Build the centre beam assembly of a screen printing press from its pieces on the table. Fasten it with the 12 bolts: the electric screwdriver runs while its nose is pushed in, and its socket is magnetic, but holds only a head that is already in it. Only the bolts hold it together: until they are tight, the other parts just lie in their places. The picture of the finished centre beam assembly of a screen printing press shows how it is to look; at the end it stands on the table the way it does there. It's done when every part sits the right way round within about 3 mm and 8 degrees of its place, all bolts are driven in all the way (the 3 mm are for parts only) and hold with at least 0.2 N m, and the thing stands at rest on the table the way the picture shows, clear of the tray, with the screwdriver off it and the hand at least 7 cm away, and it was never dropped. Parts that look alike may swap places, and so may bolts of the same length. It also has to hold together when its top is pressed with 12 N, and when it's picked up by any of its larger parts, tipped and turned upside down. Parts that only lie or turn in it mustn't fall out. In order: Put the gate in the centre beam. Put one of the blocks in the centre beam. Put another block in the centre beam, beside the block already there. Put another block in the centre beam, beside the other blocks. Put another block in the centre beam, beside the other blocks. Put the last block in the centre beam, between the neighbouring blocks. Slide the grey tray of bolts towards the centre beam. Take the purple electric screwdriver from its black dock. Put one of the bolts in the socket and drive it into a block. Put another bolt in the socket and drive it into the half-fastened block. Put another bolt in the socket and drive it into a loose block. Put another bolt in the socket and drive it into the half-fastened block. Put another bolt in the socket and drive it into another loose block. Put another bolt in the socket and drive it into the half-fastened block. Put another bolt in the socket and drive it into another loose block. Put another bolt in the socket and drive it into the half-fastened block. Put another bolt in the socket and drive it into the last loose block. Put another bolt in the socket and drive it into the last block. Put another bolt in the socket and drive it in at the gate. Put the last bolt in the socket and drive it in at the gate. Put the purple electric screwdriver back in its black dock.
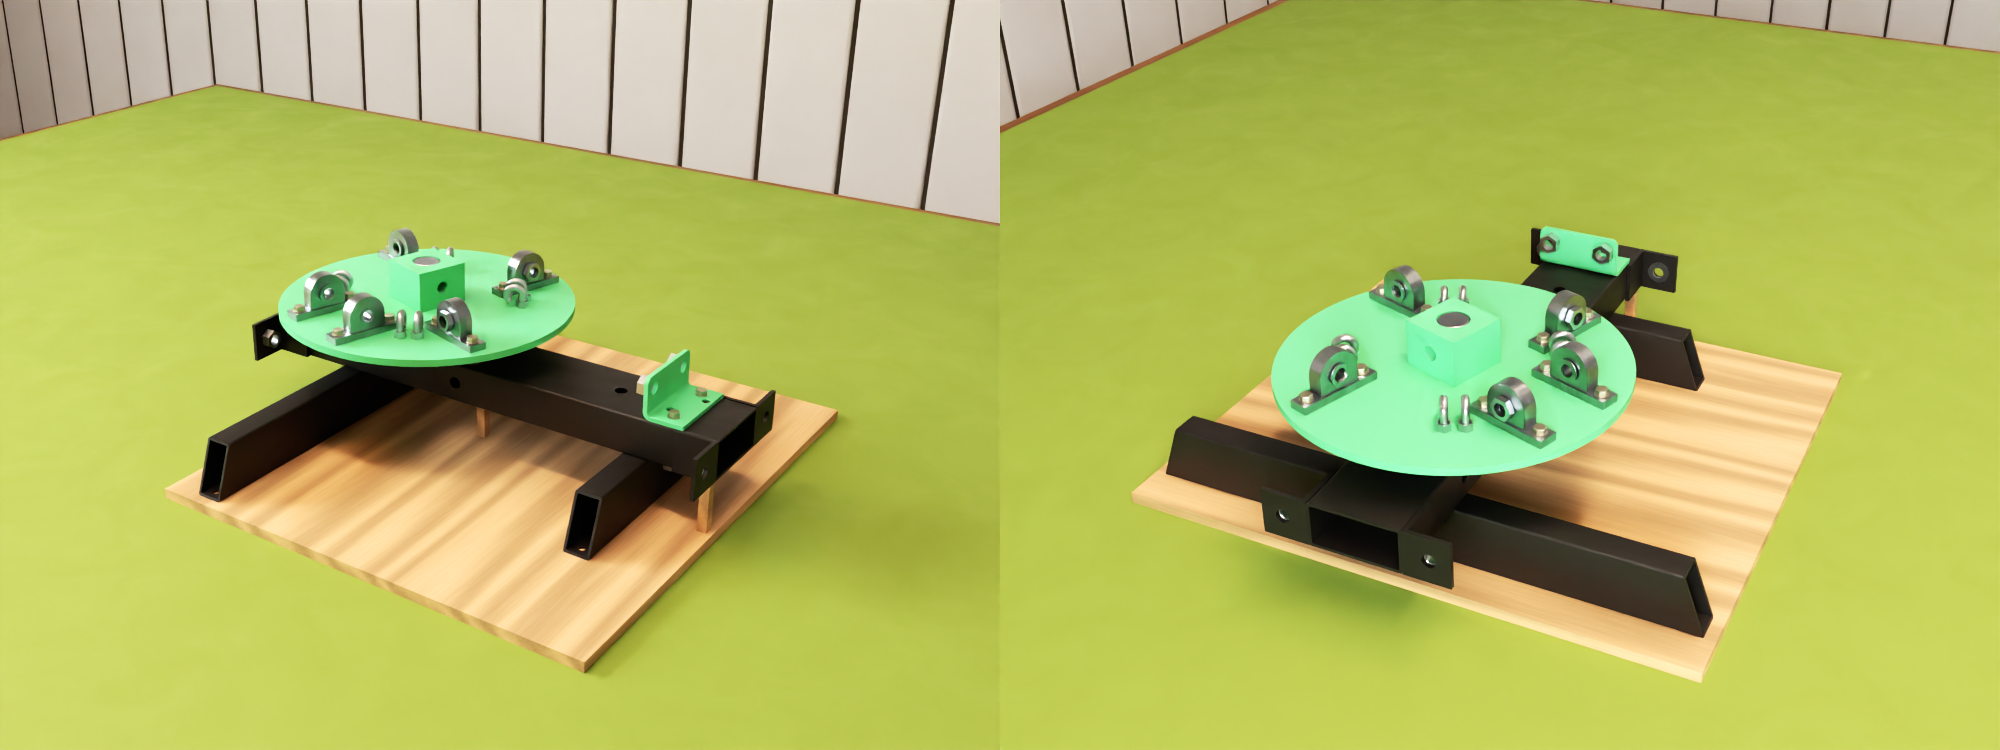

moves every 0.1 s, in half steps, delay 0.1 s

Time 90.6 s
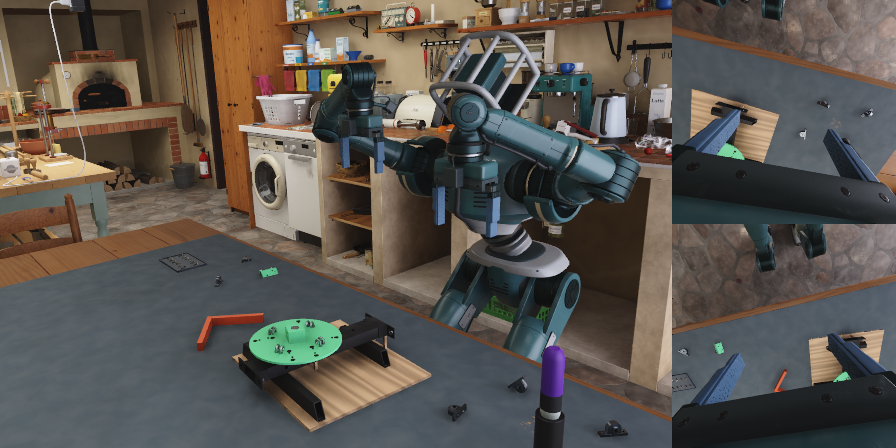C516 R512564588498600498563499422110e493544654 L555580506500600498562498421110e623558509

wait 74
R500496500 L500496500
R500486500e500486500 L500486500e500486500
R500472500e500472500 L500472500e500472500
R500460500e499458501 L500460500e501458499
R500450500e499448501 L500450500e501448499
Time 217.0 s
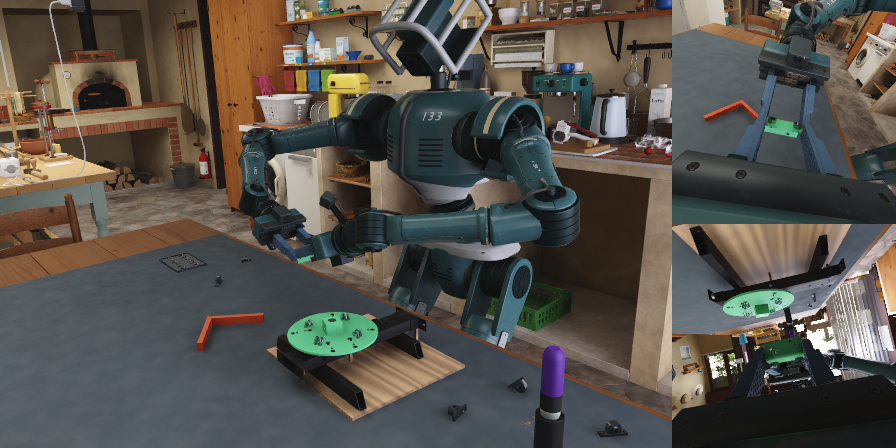C516 R480597537558536427578499562047e443555647 L480596534443538573579500561046e584566477

hold
hold
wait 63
R501500501500498500517
hold
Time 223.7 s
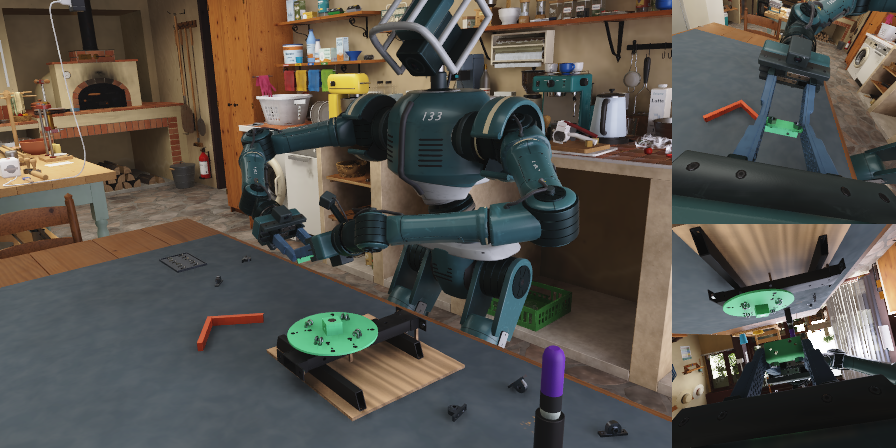C516 R480597537558536427578499562047e443555647 L480596534444538573579500561046e584566477

hold
hold
hold
R499500501 L503500500
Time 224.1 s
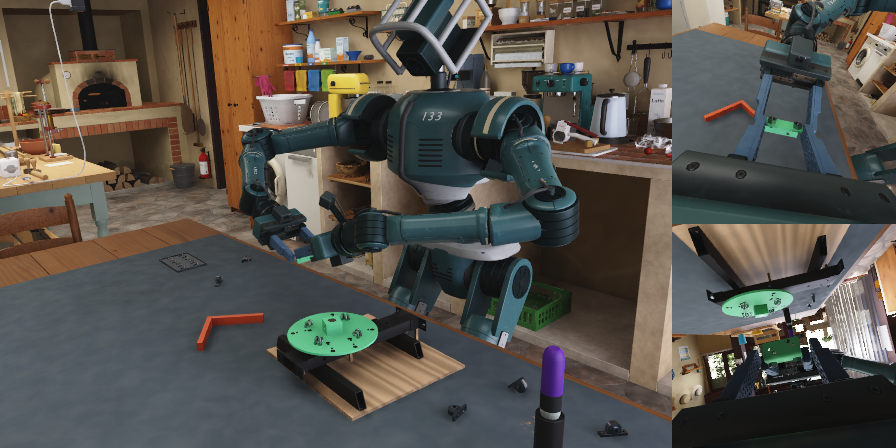C516 R480597537559536428578499563064e443555647 L480596534443538573579500561046e584566477

R496500504 L504498498
R489494512 L510498492
R484490521500500500474 L515496487500498497500
R476488532 L523500483499494486500
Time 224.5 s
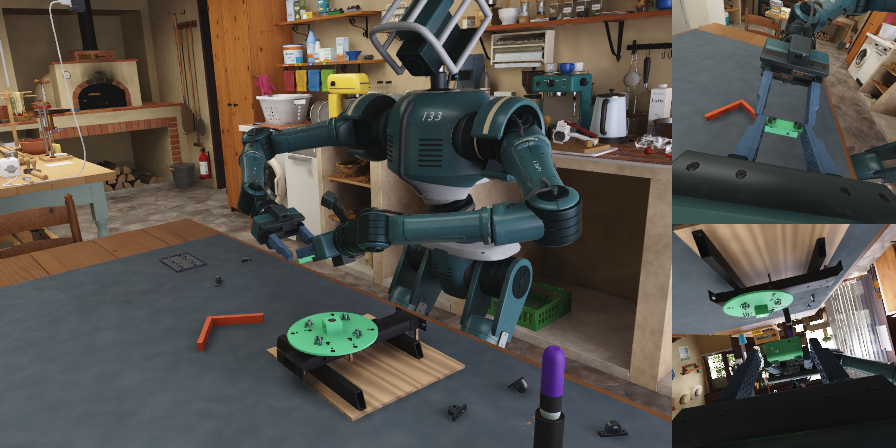C516 R479597539559536428578499563064e443555648 L481596533443539573579500562046e585566477

R471490541502500504500 L530504482499490475500
R458498551503498511500 L536514484498484463500
R453508560507494520500 L542522487498480452500
R445522569511490526500 L543526491495474446500
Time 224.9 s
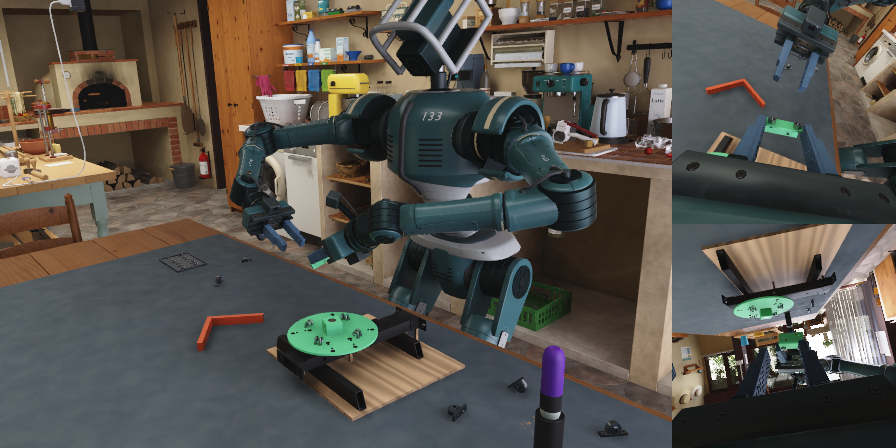C516 R472596548557541429577502564038e444552656 L488598530446551567571485569046e589559475

R440532575513488533500 L546528491495470444500e498430493
R434540581516486536500e510478539 L548530492493466445500
R434544584517484537500 L549532491492464447500
R433542582519482539500 L551530492491460448500
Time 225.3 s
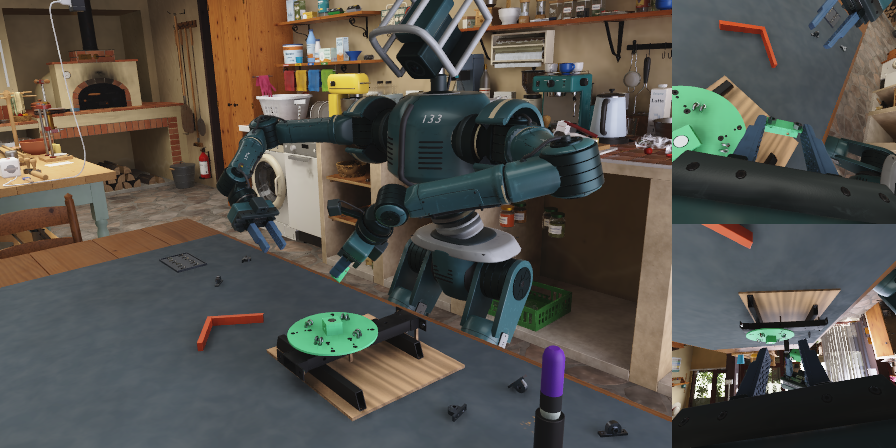C516 R459603564551560439569513571038e446548665 L498604528457573554544465583046e590546474

R433546582519482539500 L551532492489458450500
R434544584520480537500 L549528491487456452500
R436542585520480535500 L550526489484454455500
R434540584521480533500 L550526489481452458500
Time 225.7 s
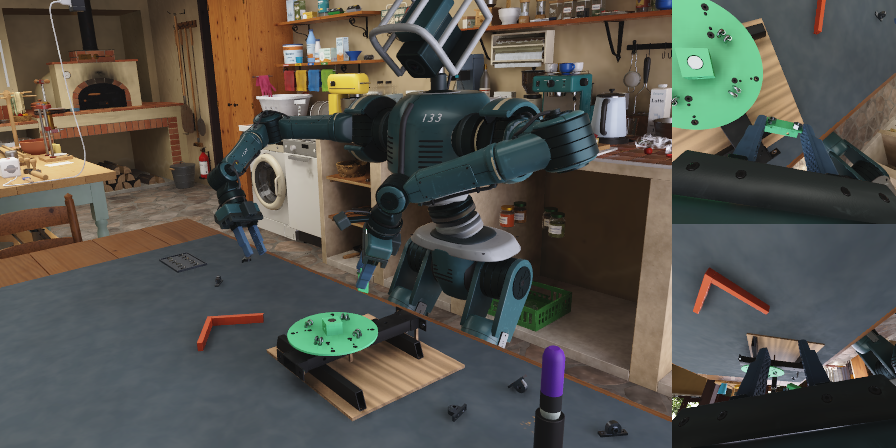C516 R445612582540580455554520582038e448545671 L508610526472589535504464593046e587535474

R430538585523478534500e508490515 L552526491480450460500
R430538585523476532500 L549526491479452464500
R430540585524476530500 L548526489477452468500
R432540587525476529500 L541530491479460475500e466504504
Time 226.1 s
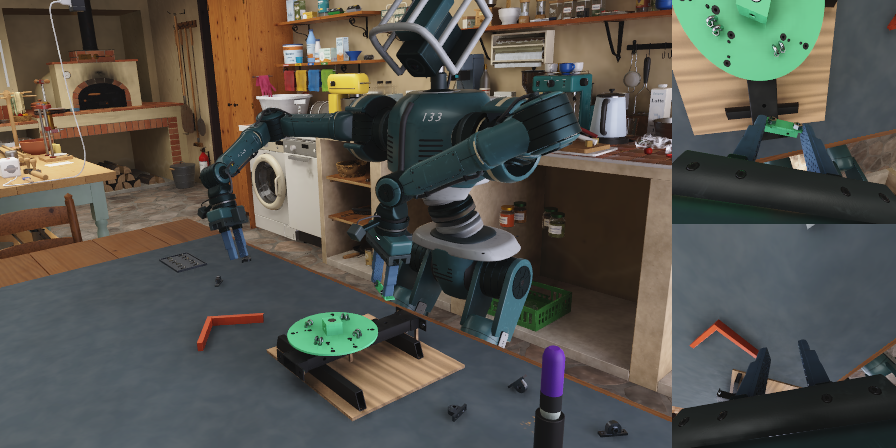C516 R431620600525593473535517592038e450544675 L519615524489598514463483591046e580528476

R433538585525476529500 L531532496485470481500e473526500
R440540575524478524500 L518532498491480489500
R449544565521482522500 L510530498494490495500
R464544548516486515500 L504524498497496497500
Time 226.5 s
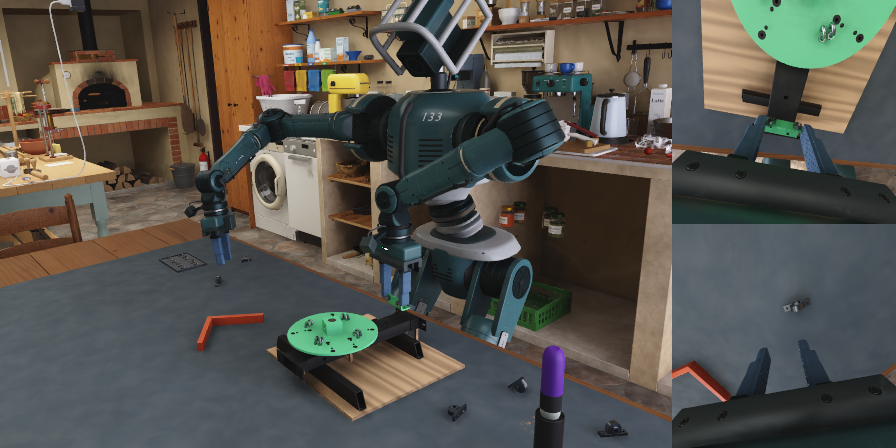C516 R417629617510599493517505598038e451545676 L524622523498600503445497583046e574531477

R477538531510490509500 L500516500
R488530516
R496522504 L500502500
R500512500
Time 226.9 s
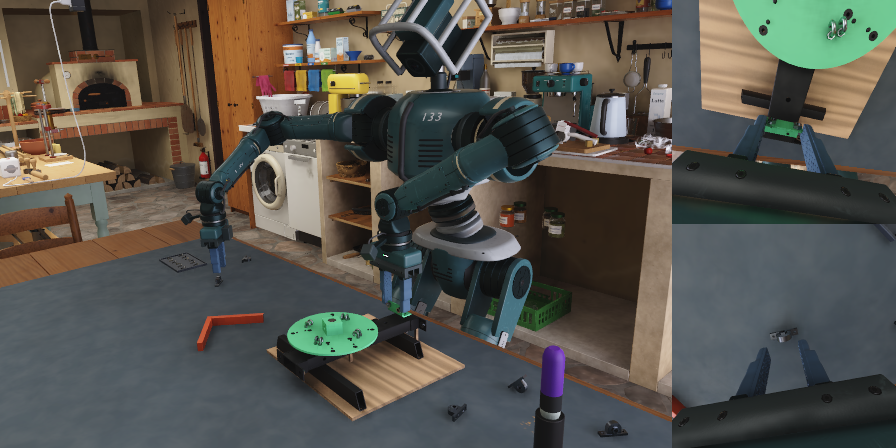C516 R413636623504600500511500599038e450547675 L524625522499600502444498583046e572533477

hold
hold
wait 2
R500500500501500501500
hold
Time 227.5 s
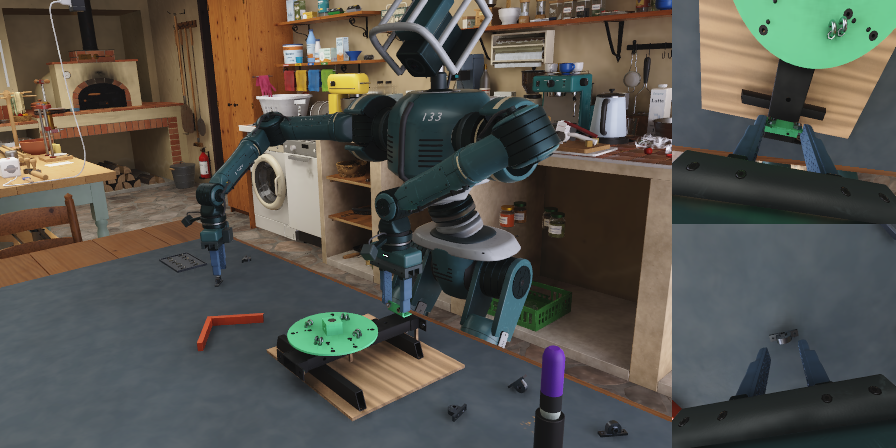C516 R413637623504600500511500599038e450547675 L524625522499600502444498583046e572533477

hold
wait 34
R500502500
R499508501 L500504500
R499514501 L500508500
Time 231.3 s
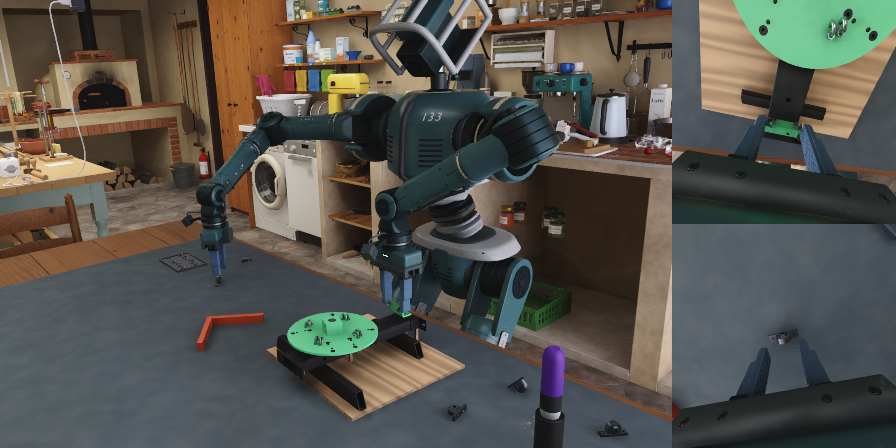C516 R413637623504600501511499599038e450547675 L524625522499600502444498583046e572533477

R499522501497502500500 L501510501499498499500
R500526503 L503510500
R500524503 L501510501
R500518500 L500508500
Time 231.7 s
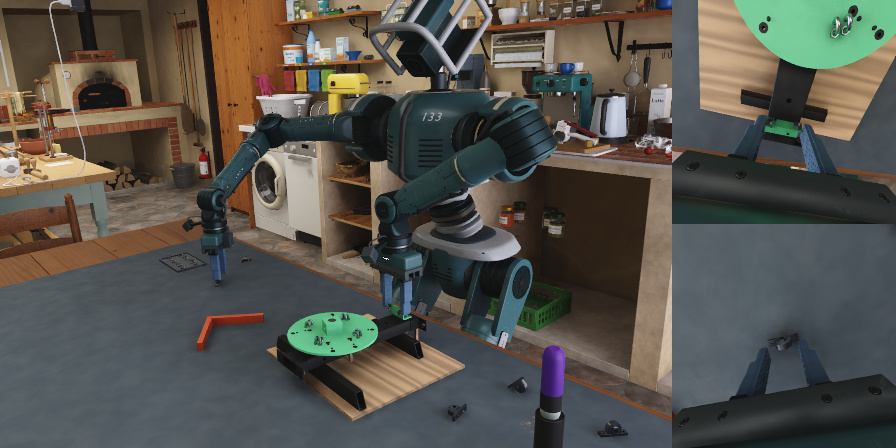C516 R413641623504600499512500599038e450548674 L525627522500600501443499582046e571534477

R501510499 L500506500
R500504500 L500504500
hold
R500500500500500500462
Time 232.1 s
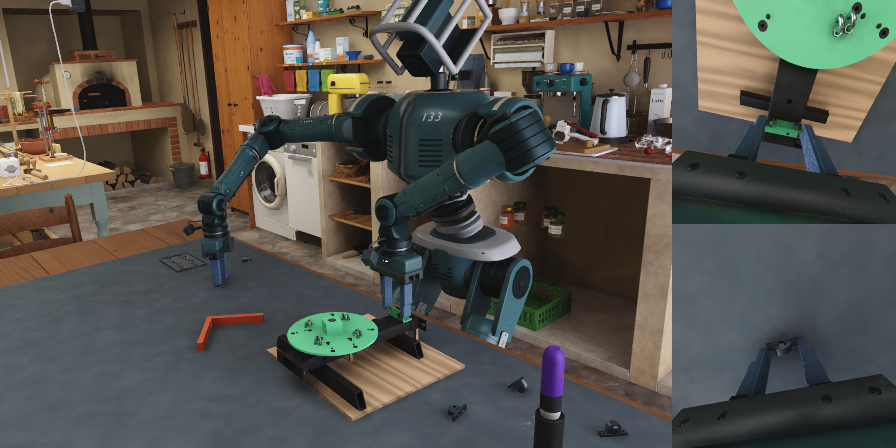C516 R413644623504600499512500599038e449549673 L525628523500600501443499582046e571535477

hold
hold
R500500500
hold
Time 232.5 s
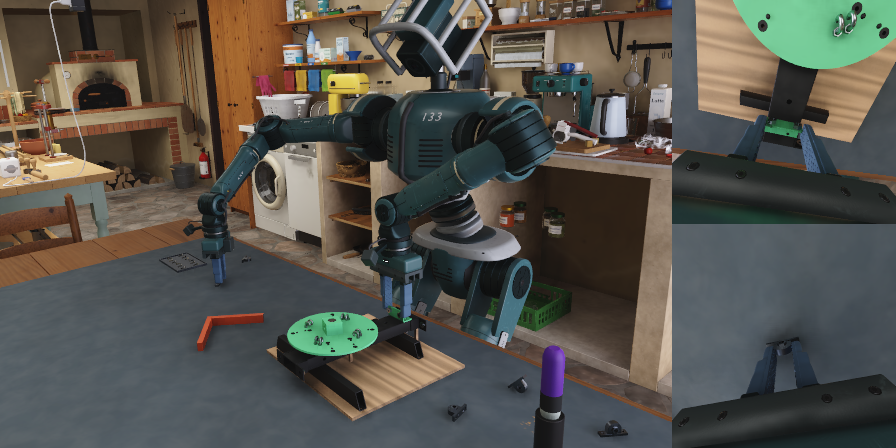C516 R413644623504600499512500599021e449549673 L525628523500600501443499582046e571535477

hold
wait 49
L500502500500500500514
L500502500500500500509
L500502500
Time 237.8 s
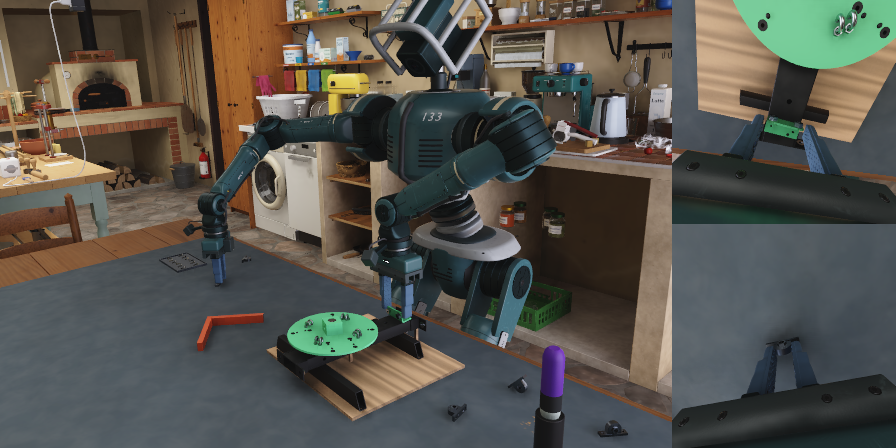C516 R413644623504600499512500599021e449549673 L525628523500600501443499582057e571535477

hold
R500496500 L500498500
R500486500 L500494500
R499474499 L500486497
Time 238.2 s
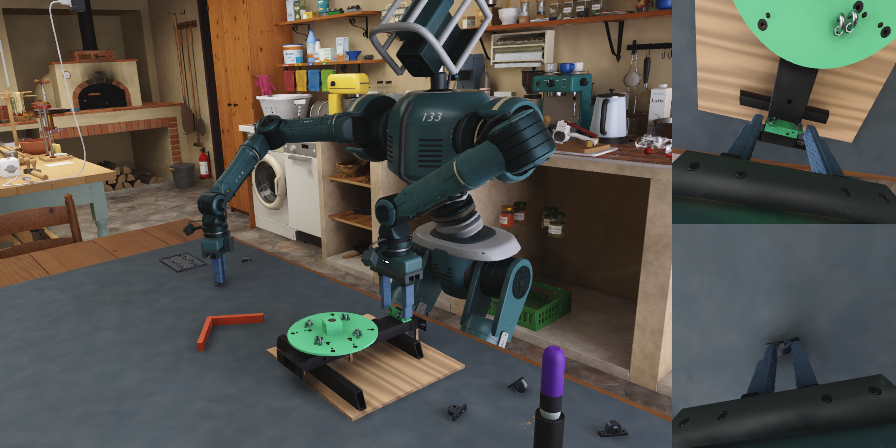C516 R413643623504600499512500599021e449549673 L525628523500600501443499582055e571535477

R497464500e503482508 L501474499
R499460501 L501462499
R501466501 L500450494
R503478500 L495444482
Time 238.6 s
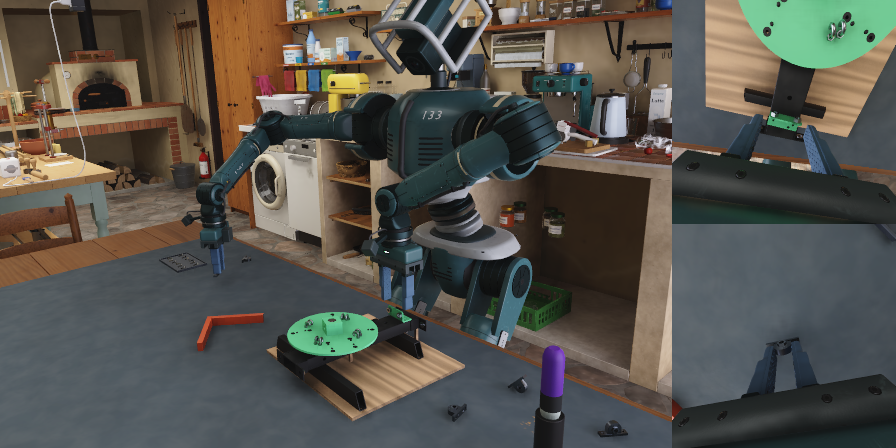C516 R413636623504600499512500599021e450546675 L525622522500600501443499582055e573532477

R500488500 L491444465
L486448444
L481448423
L479450416
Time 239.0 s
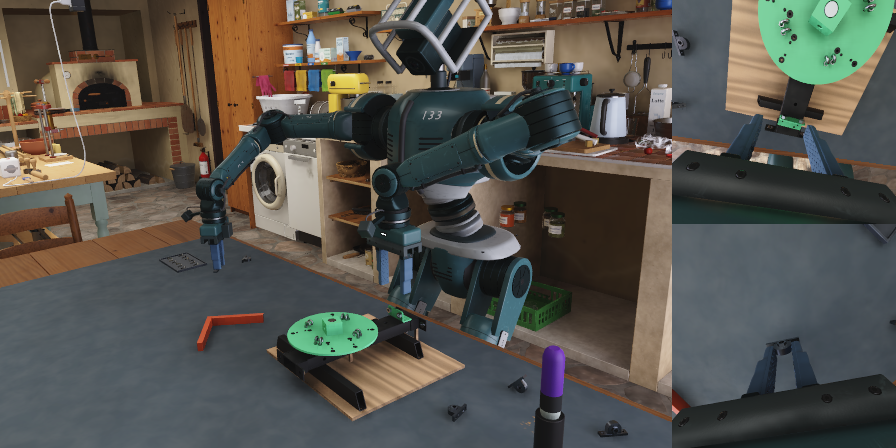C516 R413634623504600499512500599021e451546676 L523610513500600501443499582055e580527476

L481456420
L484468437
L490478455
L495488473
